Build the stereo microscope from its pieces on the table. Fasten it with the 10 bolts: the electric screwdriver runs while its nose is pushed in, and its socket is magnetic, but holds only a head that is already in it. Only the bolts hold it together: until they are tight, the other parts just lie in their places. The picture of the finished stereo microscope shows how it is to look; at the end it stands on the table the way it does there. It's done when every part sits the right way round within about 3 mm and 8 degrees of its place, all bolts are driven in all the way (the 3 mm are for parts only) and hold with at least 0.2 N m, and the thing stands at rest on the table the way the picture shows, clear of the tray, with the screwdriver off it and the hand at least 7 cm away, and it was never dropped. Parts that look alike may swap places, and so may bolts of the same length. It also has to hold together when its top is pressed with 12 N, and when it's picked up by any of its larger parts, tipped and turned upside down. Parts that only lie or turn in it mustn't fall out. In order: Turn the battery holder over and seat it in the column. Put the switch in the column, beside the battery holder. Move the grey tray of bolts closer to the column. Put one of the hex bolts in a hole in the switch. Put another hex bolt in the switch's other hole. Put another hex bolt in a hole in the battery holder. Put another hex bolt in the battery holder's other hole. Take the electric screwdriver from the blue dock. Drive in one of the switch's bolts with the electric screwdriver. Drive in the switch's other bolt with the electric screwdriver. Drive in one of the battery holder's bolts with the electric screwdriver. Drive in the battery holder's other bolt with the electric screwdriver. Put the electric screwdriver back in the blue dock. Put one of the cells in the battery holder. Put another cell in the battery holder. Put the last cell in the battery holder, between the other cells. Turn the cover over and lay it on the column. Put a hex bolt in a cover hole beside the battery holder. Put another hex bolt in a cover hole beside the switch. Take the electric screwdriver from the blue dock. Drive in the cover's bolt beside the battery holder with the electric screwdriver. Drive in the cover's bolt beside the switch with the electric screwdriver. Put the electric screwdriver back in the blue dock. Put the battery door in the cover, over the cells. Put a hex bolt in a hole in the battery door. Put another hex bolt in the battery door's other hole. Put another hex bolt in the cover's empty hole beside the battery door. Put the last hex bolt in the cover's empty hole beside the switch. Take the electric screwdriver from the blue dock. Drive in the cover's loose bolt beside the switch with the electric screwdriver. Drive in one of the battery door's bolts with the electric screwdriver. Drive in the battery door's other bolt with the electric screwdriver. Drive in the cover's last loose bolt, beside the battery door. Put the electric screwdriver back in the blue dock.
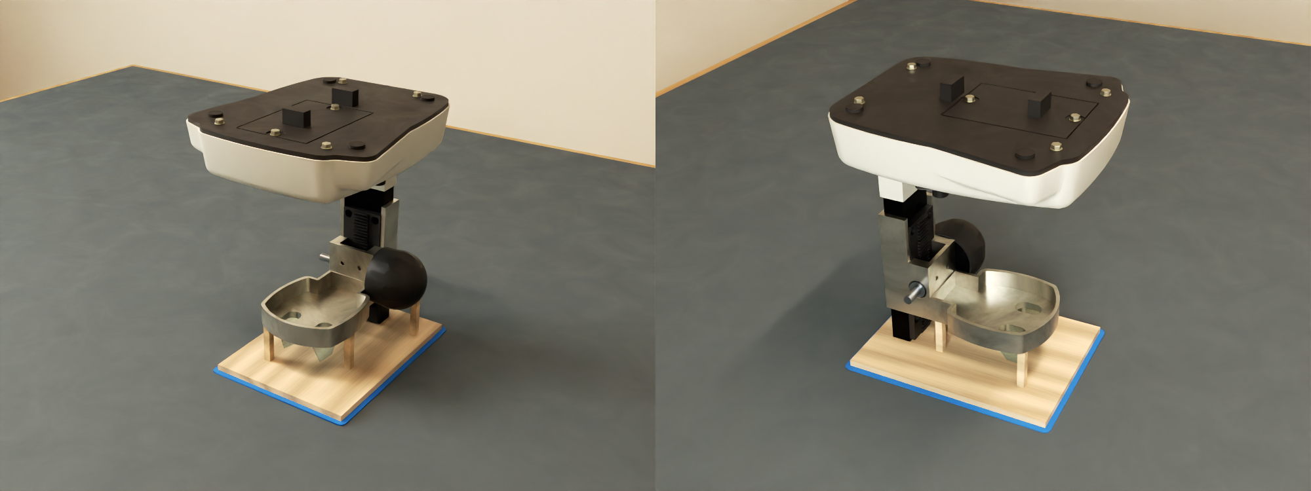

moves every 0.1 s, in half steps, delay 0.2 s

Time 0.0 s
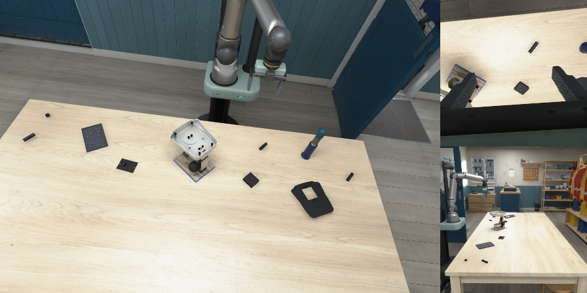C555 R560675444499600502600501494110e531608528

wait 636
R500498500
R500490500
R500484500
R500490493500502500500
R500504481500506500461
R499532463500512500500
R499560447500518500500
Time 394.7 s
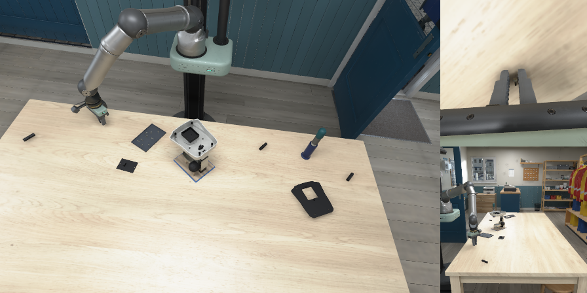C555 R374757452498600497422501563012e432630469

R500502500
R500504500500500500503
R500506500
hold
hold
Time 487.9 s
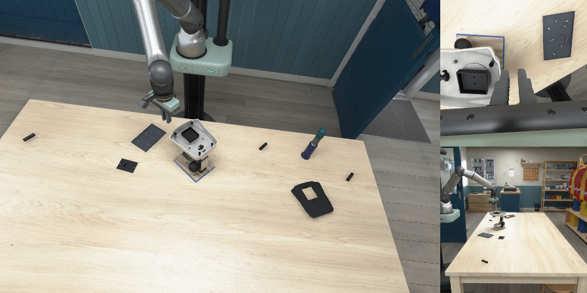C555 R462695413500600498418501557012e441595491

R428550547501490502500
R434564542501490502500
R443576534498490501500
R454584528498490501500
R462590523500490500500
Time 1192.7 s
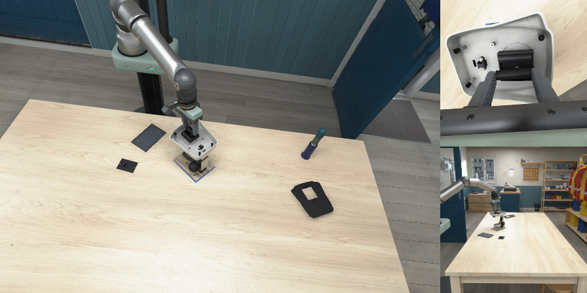C555 R488701406508599489430513570051e425619477

R498512501502500499500
R497512499
R496508500
R498506504501500502500
R499504503504500502500
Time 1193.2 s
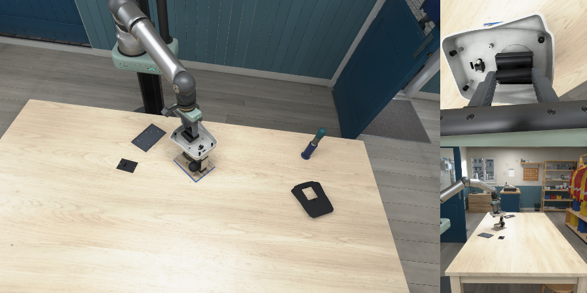C555 R488704406508599490430513570051e424620476

R498504501506500506500
R498504501507498508500
R500504500507498508500
R500504500507500508500
R498506501506500506500
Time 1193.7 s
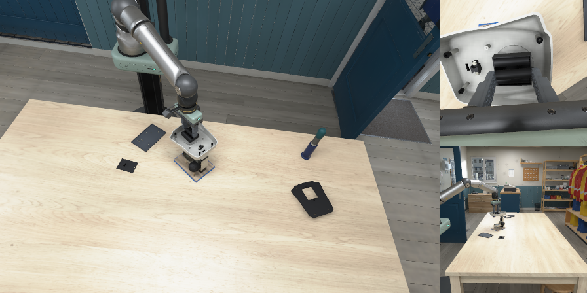C555 R488705406503600495429506570051e427623474

R498506501505500504500
R498506501
R500506500
R500506500501500502500
hold
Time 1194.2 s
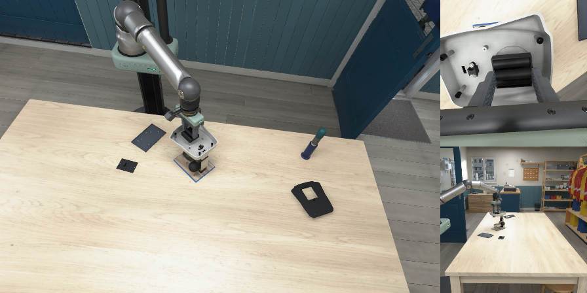C555 R488706406500600498429501570051e429626473

hold
hold
hold
hold
hold
hold
hold
hold
hold
hold
hold
hold
hold
hold
hold
hold
hold
hold
hold
hold
hold
hold
hold
R499502498
hold
hold
R499502498
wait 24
R501502497
hold
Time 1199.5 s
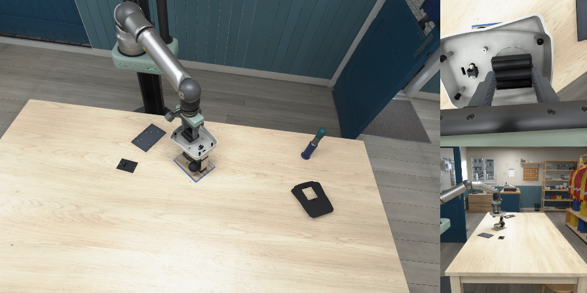C555 R488707406499600499429500570051e430627473

R502502499
hold
hold
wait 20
R500500500500500500509
hold
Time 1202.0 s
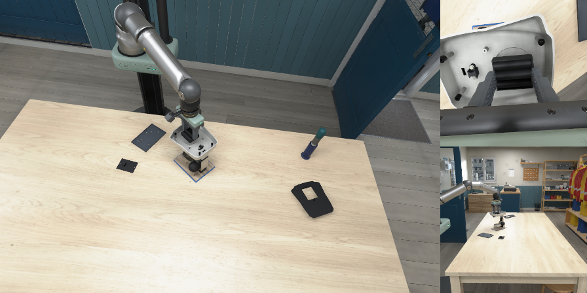C555 R488707406499600498429500570051e430627473

hold
hold
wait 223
R500496500
R500488500
R500482500
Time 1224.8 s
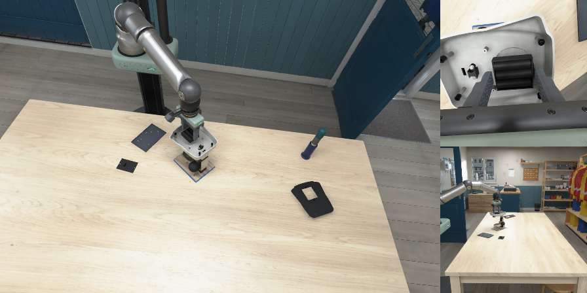C555 R488707406499600498429500570060e430627473

R500474500
R500468500
R500462500
R500460500
R500470500
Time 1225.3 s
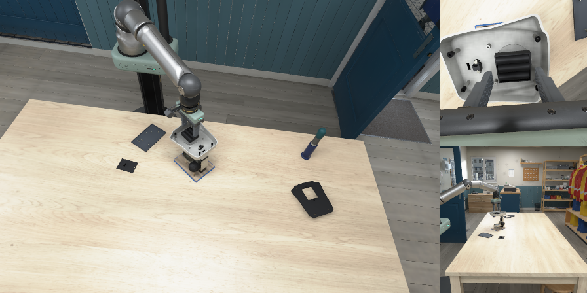C555 R488700406499600498429500570060e430626474

R500484500
hold
R500498500
hold
hold
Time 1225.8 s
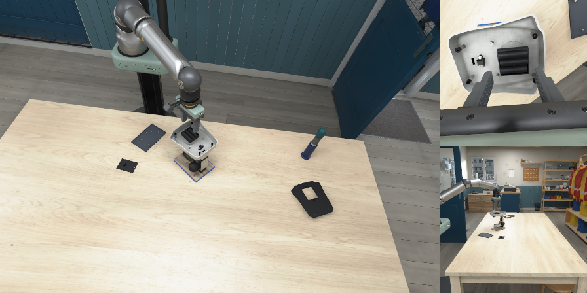C555 R488695406499600498429500570060e430624475

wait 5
B500501500
B500504500
B500510500
B500516500
B500522500
B501527500
B501532500
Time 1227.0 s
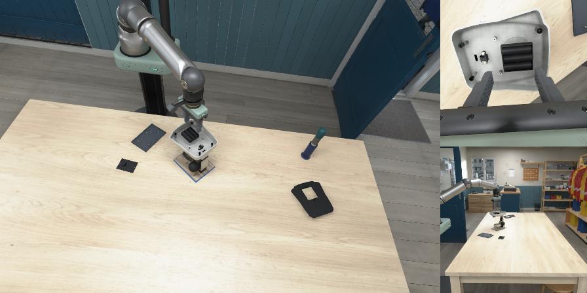C555 R491695406499600498429500570060e434624475

B500538500
B500543500
R502500499 B501547500
B501551500
B500555500
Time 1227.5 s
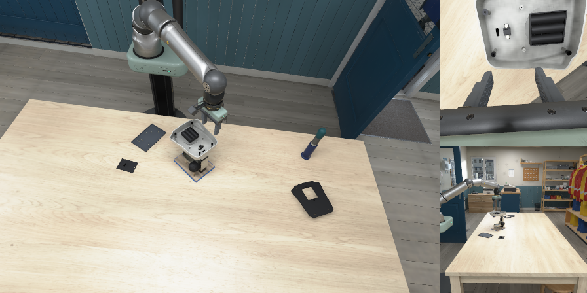C555 R511694404499600498429500570060e453624473

B501559500
B501562500
B500564500
B501567501
B501569501
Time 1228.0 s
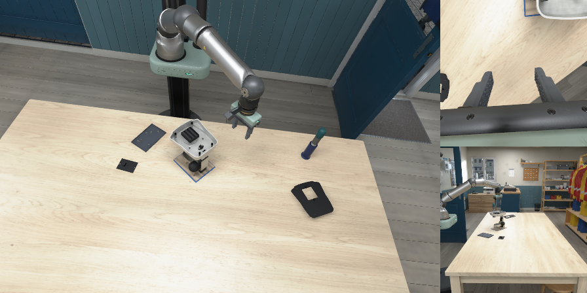C555 R545695401499600499429500570060e491624470

B501571500
B501571500
B501572500
B501572500
B501572500
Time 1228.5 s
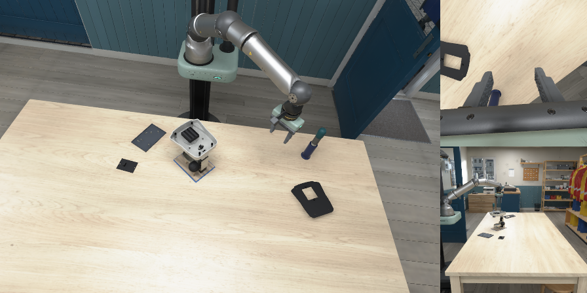C555 R584695398499600498429500570060e531624467

B501571500
B501570500
B501568500
B501566500
B501563500
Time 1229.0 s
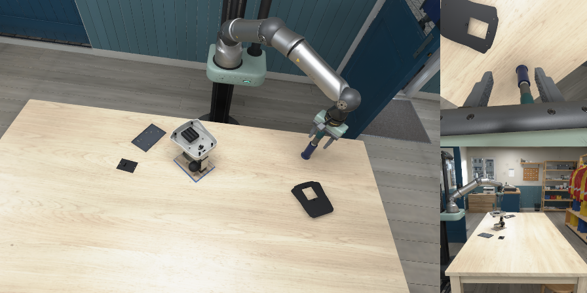C555 R620694396499600498429500570060e562624464

B500560500
B501557500
B501553501
B500549501
B501545500
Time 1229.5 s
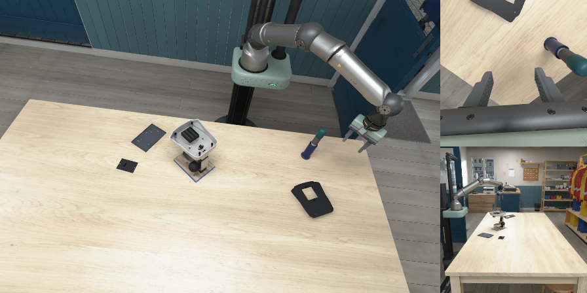C555 R658694392499600498429500570060e602624461

B501540500
B500534500
B500529500
B501524500
B501518500
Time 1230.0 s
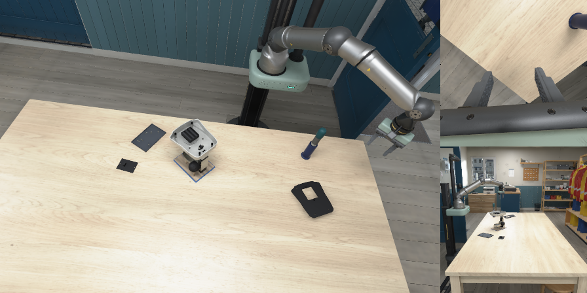C555 R679695391499600498429500570060e621624460

B500513500
B500507500
hold
hold
hold
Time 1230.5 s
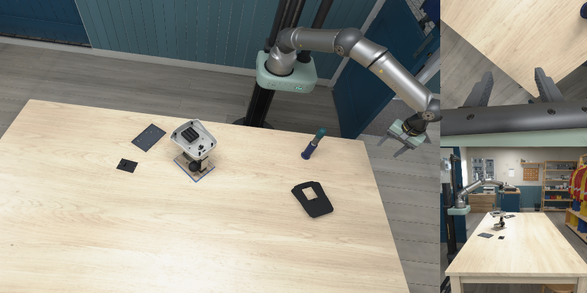C555 R688695390499600498429500570060e630624459

hold
hold
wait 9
R497502499500502500500
R493506497500506500500
R477518488499516498500
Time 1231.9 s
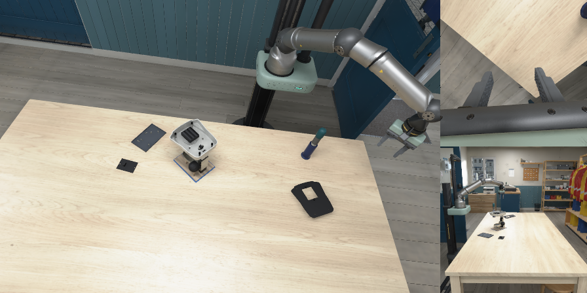C555 R687694390499600498429500570060e629624459

R459532478497530499497
R439546469497542499500
R430556460496552498497
R423560457496556498500
R423560460496556498497
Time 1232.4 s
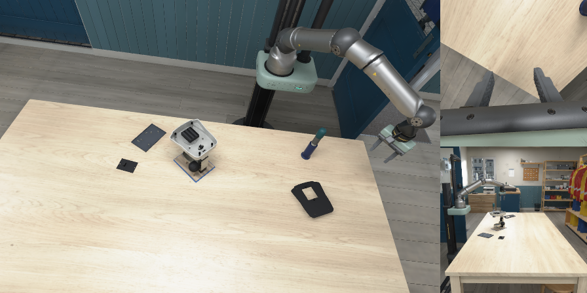C555 R677703385499600497450502587054e624624457

R423562460496556498500
R420564459498556497497
R422562458497556495500
R424560459495556496497
R424560459497556495500
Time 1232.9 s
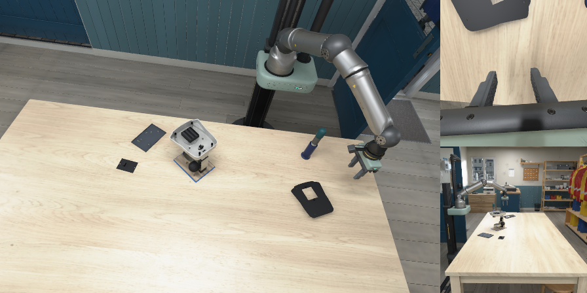C555 R657719375500600495497505600048e617628453

R423562457497556495497
R427558460497554495500
R436550466497548495497
R452536475498534497500
R473522486498520497497
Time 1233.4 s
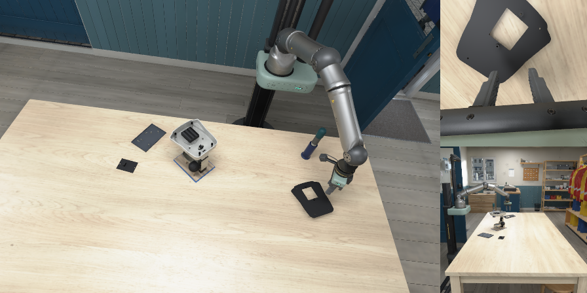C555 R636735363501600492549507587042e611639447

R489508493
R495502499500502500497
R500500500
R503500501500500500497
R500500500
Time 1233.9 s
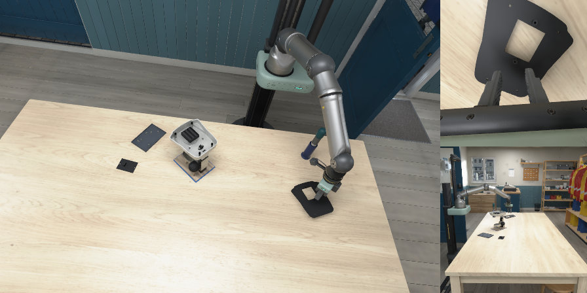C555 R628741360502600490564506577033e608644445

R500500500500500500497
hold
hold
hold
hold
hold
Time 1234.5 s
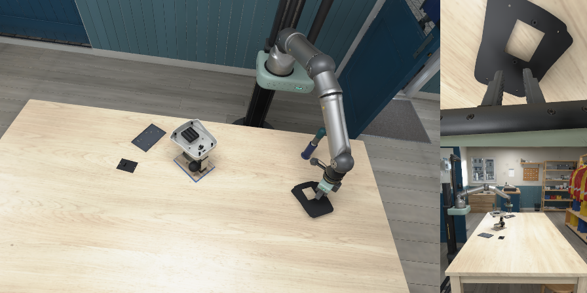C555 R629741360502600490564506576027e608644445

R500500500500500500503
hold
R500500500500500500497
hold
hold
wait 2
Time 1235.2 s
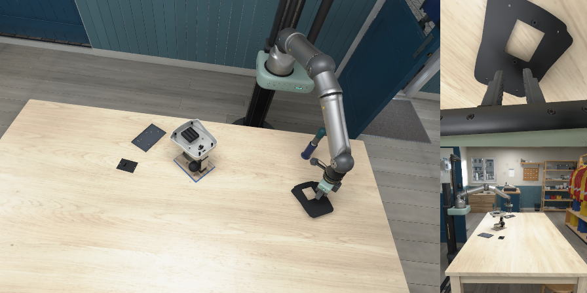C555 R629741360502600490564506576027e608644445

hold
R500500500500500500503
hold
R500500500500500500497
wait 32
R500502500
R500506500
R500520500
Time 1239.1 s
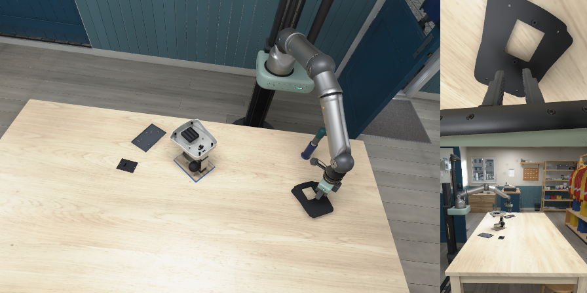C555 R629741360502600490564507576026e608644445

R498538501
R498544501502500499500
R500538500
R502528499
R502522499
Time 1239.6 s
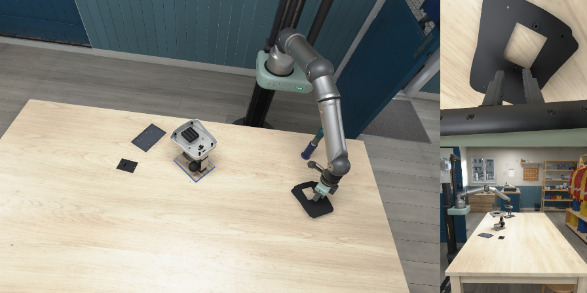C555 R628749360502600491564506577026e608650443

R500514500
R500508500
hold
hold
R500500500500500500474
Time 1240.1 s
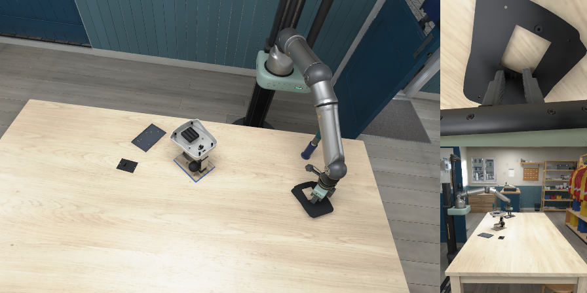C555 R629753360502600491564506577026e609652443

hold
hold
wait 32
R499498498
R499494498
R500488500
